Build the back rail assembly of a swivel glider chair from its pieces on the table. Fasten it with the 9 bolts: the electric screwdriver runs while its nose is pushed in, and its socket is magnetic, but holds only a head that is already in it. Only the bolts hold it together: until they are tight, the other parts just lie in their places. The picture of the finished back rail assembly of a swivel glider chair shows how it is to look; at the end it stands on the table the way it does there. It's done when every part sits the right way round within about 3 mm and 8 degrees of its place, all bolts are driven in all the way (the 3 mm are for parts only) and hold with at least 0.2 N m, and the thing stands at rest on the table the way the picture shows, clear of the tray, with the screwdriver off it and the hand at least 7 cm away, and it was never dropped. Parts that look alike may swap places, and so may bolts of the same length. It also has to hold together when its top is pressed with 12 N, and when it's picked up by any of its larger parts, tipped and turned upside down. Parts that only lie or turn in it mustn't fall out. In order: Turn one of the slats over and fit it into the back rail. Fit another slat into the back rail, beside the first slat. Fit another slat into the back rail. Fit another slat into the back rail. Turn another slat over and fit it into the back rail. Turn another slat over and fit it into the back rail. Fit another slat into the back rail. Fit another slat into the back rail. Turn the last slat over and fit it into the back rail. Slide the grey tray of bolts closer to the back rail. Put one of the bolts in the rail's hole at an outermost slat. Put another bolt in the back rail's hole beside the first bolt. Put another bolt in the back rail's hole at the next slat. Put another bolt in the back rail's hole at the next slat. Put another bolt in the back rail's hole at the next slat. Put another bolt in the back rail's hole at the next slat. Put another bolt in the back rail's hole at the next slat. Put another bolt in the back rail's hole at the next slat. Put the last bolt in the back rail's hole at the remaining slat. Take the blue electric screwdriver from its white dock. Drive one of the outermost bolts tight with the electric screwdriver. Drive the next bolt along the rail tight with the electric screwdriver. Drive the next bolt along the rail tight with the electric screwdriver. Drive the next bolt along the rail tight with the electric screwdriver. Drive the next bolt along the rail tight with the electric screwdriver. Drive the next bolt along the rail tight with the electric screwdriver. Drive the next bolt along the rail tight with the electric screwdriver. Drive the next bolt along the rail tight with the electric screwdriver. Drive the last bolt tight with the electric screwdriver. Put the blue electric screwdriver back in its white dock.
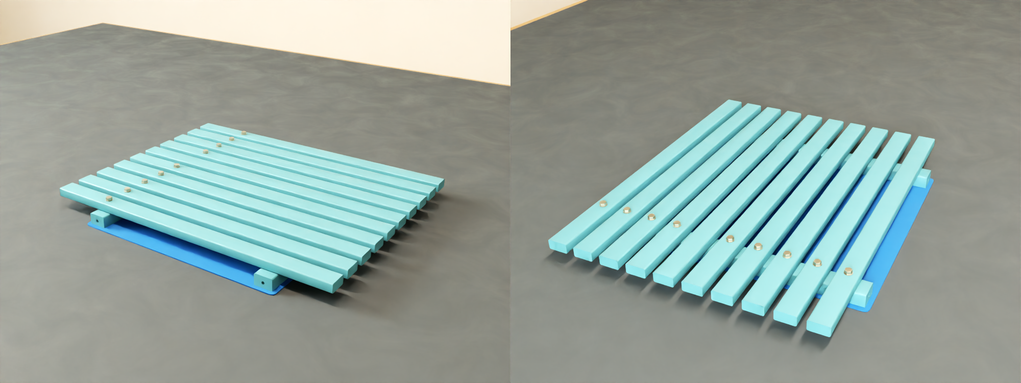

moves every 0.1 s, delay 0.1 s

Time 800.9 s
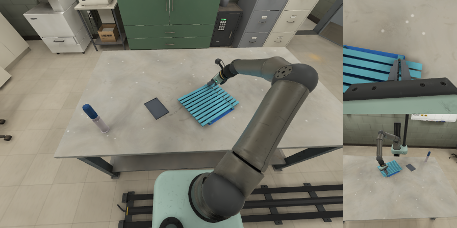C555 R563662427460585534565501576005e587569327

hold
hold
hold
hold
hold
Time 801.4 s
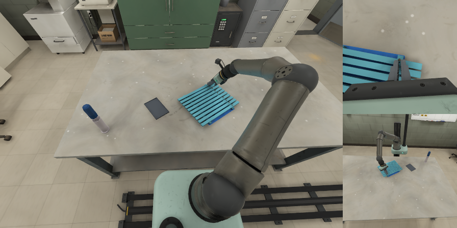C555 R563662427460585534566501576005e587569327

hold
hold
hold
hold
hold
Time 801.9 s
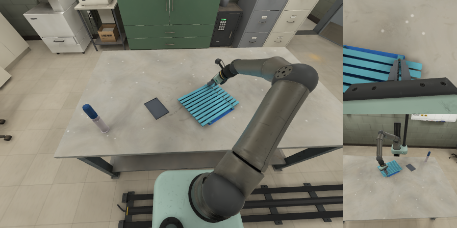C555 R563662427460585534566501576005e587569327

hold
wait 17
R502500499
R503501498
R502502498
R500503499
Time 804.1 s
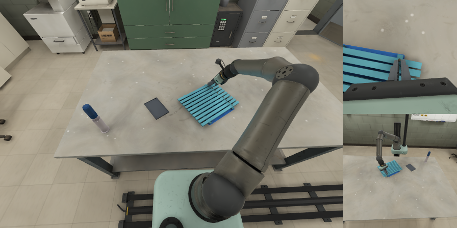C555 R564662427460585534566501576005e588569327

hold
hold
hold
hold
hold
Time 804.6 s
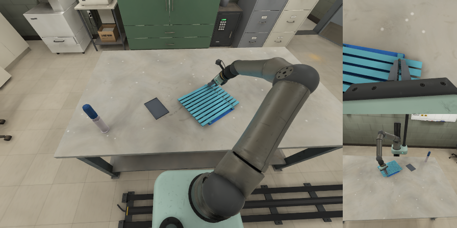C555 R564663427460585534566501576005e588570327

hold
hold
hold
hold
hold
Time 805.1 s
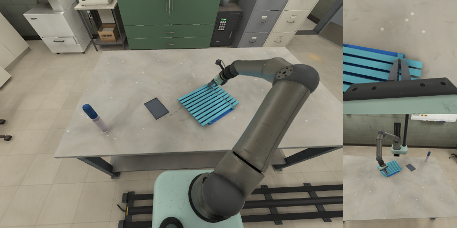C555 R564663426460585534566501576005e588570327

hold
hold
hold
hold
hold
